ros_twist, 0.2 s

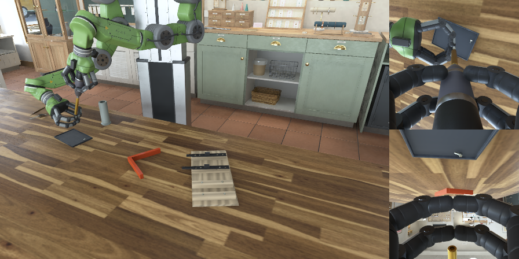R 428 -209 87, 23 83 -50, -97 26 0, 0, tips 18 -7 129, 18 6 128, -18 7 129, -18 -7 129. L 449 -146 249, -10 -38 -92, 8 92 -39, 14, tips 19 16 130, 18 -14 131, -18 -9 129, -18 11 130. Base. Camera 1336 531 589, -86 -21 -46, -23 97 -1

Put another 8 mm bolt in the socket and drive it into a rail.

right_twist: {linear: {x: 0.000, y: 0.000, z: 0.000}, angular: {x: 0.00, y: 0.00, z: 0.00}}
right_gripper: {position: 0.000}
right_thumb: {thumb_x: 0.000, thumb_y: 0.000, thumb_z: 0.000}
right_index: {index_x: 0.000, index_y: 0.000, index_z: 0.000}
right_middle: {middle_x: 0.000, middle_y: 0.000, middle_z: 0.000}
right_ring: {ring_x: 0.000, ring_y: 0.000, ring_z: 0.000}
left_twist: {linear: {x: -0.004, y: -0.010, z: 0.003}, angular: {x: 0.02, y: -0.18, z: -0.28}}
left_gripper: {position: 0.001}
left_thumb: {thumb_x: 0.000, thumb_y: 0.000, thumb_z: 0.000}
left_index: {index_x: 0.000, index_y: -0.005, index_z: 0.000}
left_middle: {middle_x: 0.000, middle_y: 0.000, middle_z: 0.005}
left_ring: {ring_x: 0.000, ring_y: 0.000, ring_z: 0.000}
cmd_vel: {linear: {x: 0.000, y: 0.000}, angular: {z: 0.00}}
